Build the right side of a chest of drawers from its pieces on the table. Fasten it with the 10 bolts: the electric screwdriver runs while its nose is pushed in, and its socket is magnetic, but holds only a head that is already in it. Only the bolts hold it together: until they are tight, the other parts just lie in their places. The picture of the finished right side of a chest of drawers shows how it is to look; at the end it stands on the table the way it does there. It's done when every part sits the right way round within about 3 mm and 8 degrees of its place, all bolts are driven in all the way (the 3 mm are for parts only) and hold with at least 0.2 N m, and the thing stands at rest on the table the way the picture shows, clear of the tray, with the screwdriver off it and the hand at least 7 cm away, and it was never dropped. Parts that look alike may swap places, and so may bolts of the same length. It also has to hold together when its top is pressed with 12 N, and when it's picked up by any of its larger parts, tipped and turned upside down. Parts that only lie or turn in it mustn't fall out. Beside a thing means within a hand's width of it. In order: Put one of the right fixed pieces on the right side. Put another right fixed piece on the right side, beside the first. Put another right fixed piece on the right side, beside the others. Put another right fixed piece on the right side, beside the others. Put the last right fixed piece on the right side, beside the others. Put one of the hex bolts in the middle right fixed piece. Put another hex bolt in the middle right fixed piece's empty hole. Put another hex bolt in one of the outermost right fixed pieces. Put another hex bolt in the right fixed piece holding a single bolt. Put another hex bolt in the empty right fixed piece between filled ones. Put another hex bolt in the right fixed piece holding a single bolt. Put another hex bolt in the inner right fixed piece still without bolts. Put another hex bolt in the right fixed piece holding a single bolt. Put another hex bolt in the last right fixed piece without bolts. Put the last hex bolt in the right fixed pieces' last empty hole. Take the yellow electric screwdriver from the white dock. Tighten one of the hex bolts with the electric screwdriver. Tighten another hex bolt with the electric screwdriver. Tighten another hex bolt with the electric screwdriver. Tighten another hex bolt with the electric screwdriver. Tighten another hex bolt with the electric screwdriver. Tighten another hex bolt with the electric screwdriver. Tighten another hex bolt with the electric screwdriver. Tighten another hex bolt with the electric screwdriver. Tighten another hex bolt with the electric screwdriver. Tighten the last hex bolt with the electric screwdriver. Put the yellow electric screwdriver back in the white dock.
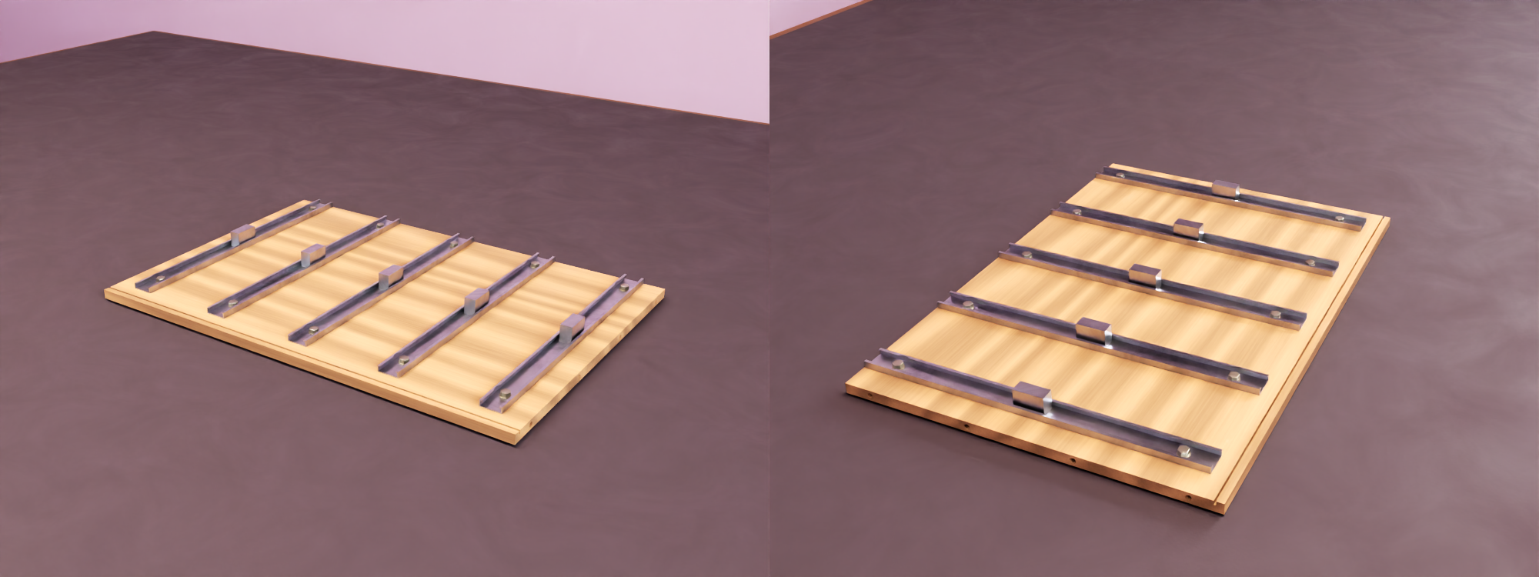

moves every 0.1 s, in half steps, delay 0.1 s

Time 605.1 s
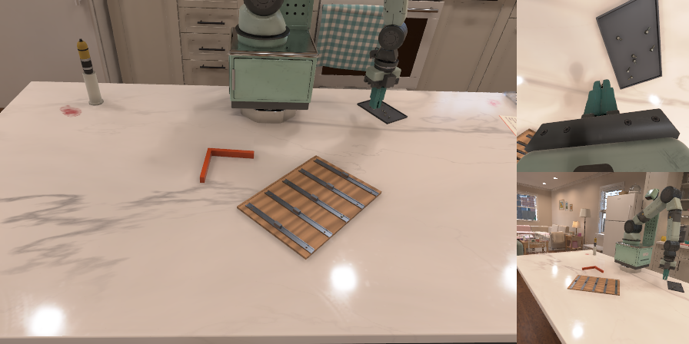C539 R600651525500600500592500540004e580514533

R489492455500432500500
R488494450500432500500
R484496450500430500500
R481496453500430500500
R481496453500430500500
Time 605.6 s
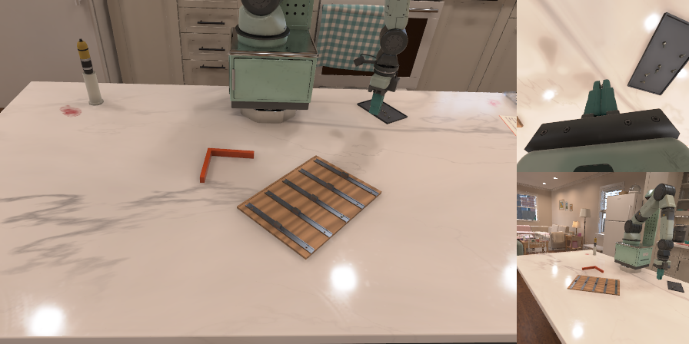C539 R596650512501600500547500588004e576512518

R478496448500430502500
R476496448500430502500
R474496448500432500500
R469498444500430500500
R461502441500430500500
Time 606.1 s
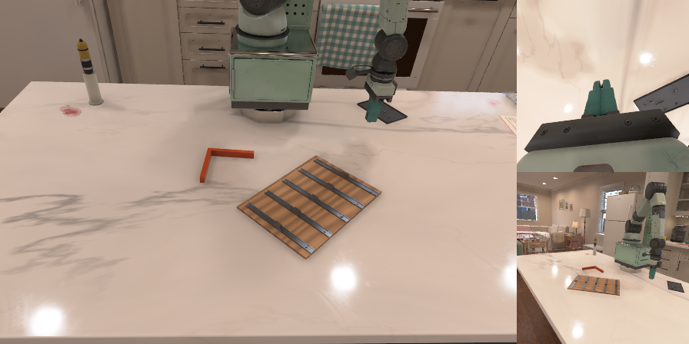C539 R590649498500600500482500598004e569511504

R452502437500430500500
R446500434500432500500
R438502432500434500500
R432506433500438500500
R428510434500446500500
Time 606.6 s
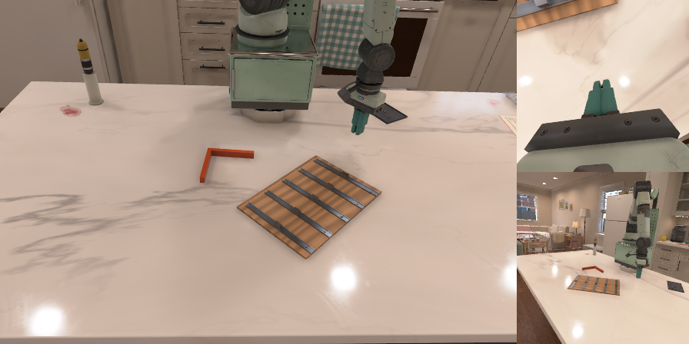C539 R575649481500600500427500568004e556511487

R423514437498454500500
R423516445498466500500
R422518451500476500500
R435520460500486500500
R455520472500492500500
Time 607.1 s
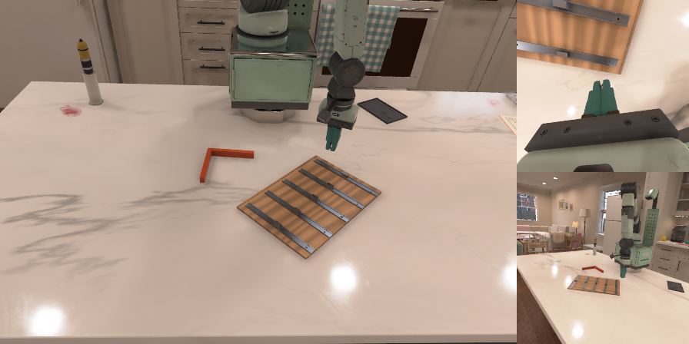C539 R554654466501600500408501539004e542514474

R475514485
R489510494
hold
R500502500
hold
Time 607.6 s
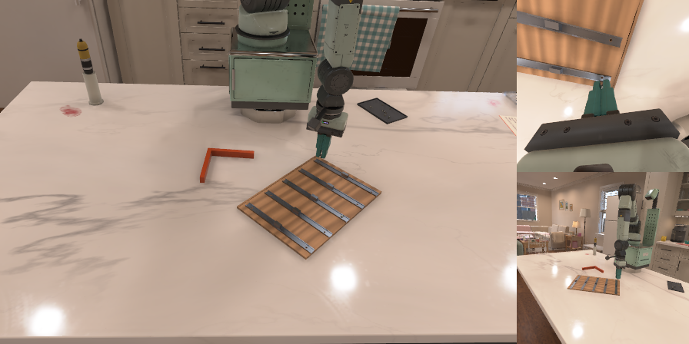C539 R549657463501600500407501537004e542517471

hold
hold
R500500500500498500500
hold
R500500500500500500500
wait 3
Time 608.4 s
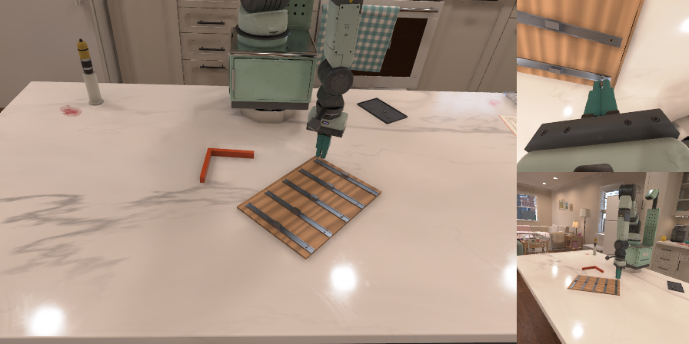C539 R549657463501600500407501536004e542517471

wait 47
R500502498
R498504498
R499506496
R501508494
R499510494
R499508494
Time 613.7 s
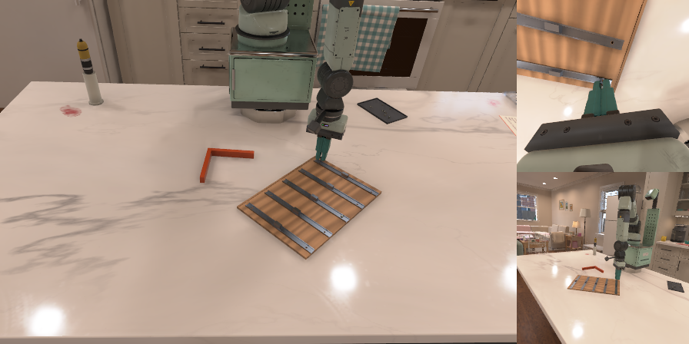C539 R549658462501600500407501536004e542518470

R499506496
R498506498
hold
R500500500
hold
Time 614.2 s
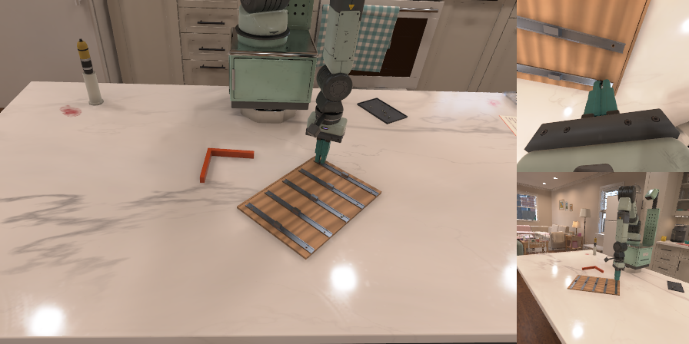C539 R549660461501600500407501536004e543520469

hold
hold
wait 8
R500498500
hold
R498500498
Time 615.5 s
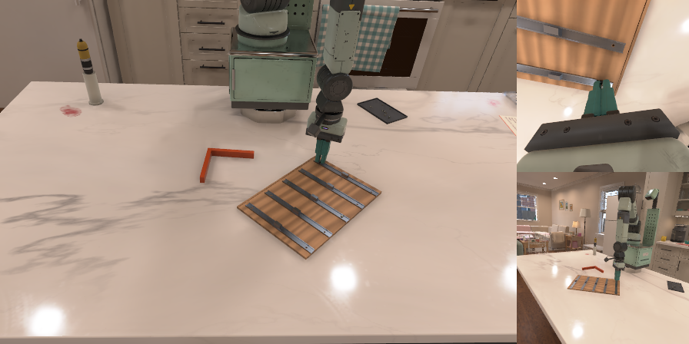C539 R549659461501600500407501536004e543520469

hold
R498502500
R500504500
R500504500
hold
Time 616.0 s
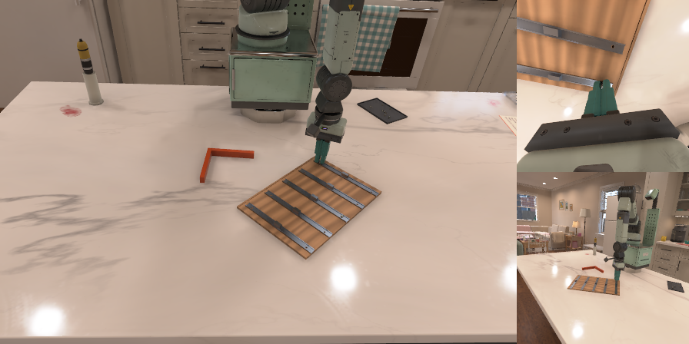C539 R549660461500600500407500536004e543520469

R502502500
R502504502
hold
hold
hold
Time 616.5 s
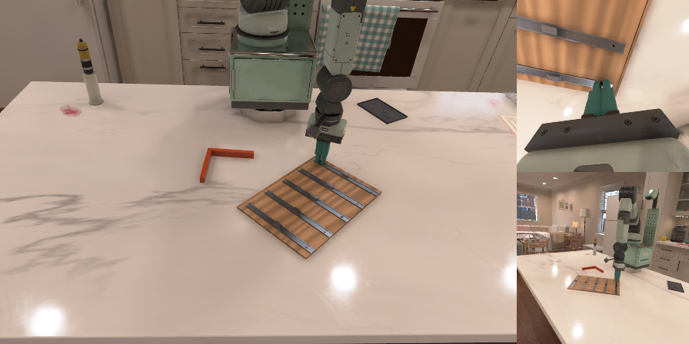C539 R549661461501600500407501536004e545521470

R500502500
hold
R500500500
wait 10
R498502500
hold
hold
hold
hold
hold
hold
hold
hold
hold
R500502500500504500500
R502504500500512500500
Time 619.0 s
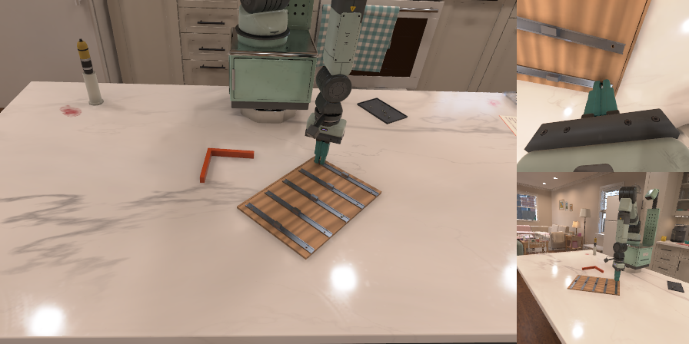C539 R549661461501600500407501536004e545521470

R502504500500536500500
R502502500500564500500
R502502500500584500500
R502502500500596500500
R500502500500602500500
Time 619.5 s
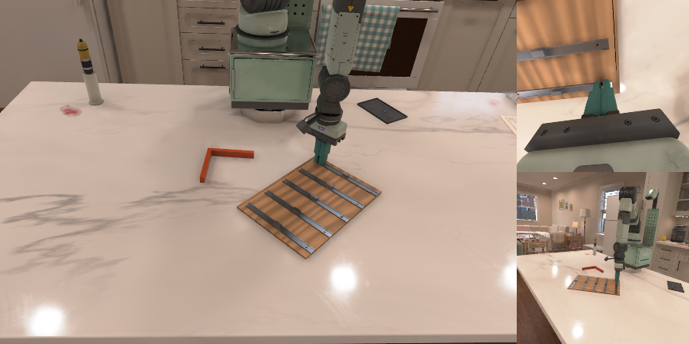C539 R549661461500600500431501572004e545521470

R500504500500602500500
R500504500500606500500
R500504498500604498500
R500504498500604498500
R500504500500604500500
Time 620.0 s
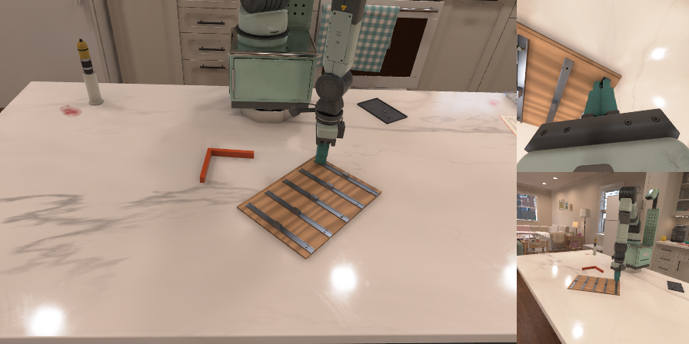C539 R549661461500600499520500598004e544521470

R500504500500602500500
R498504500500604500500
R498504500500604500500
R498504500500604500500
R500502500500606500500
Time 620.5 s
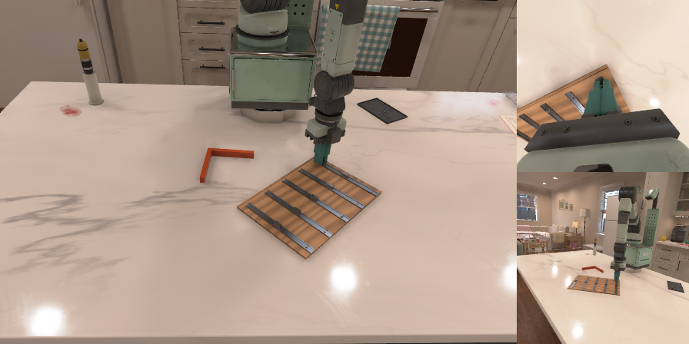C539 R549661461500600500592500539004e544521469

R500502500500604500500
R500502500500604500500
R500502500500604500500
R500502500500604500500
R500502500500604500500
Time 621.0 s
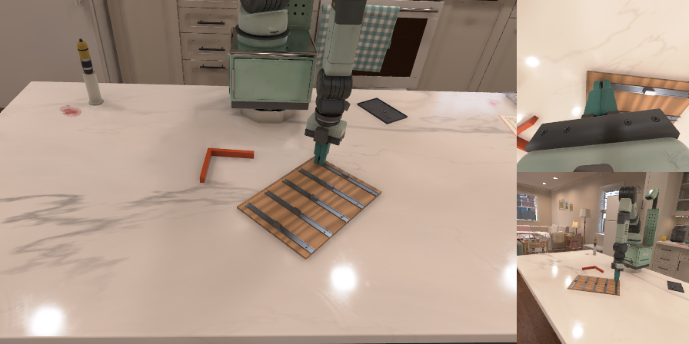C539 R548661461500600500584500446004e545521469

R500502500500578500500
R500502498498534500500
hold
hold
hold
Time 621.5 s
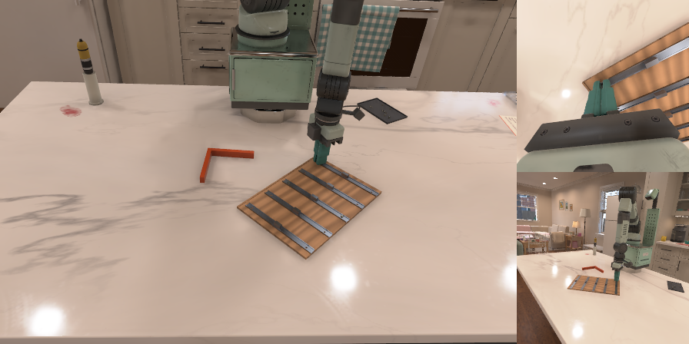C539 R548661461500600500543500410004e544521469

hold
R500502498500522500500
R500502500500564500500
R500502500500594500500
R500502500500604500500
R502502500500604500500
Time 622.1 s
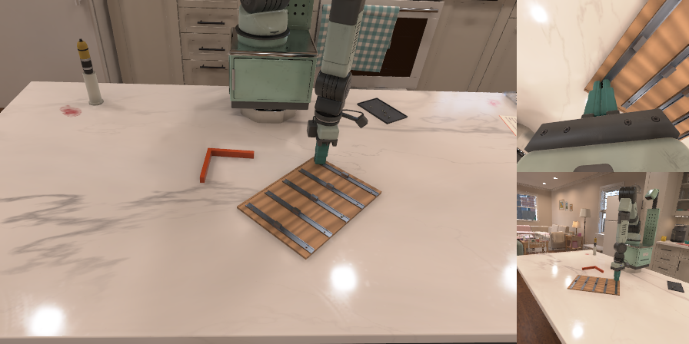C539 R548661461500600500494500400004e545521469

R500502500498606500500
R500502500498604500500
R500502500500604500500e482504488
R500502500502604500500e464506478
R500502500500604500500e449508471
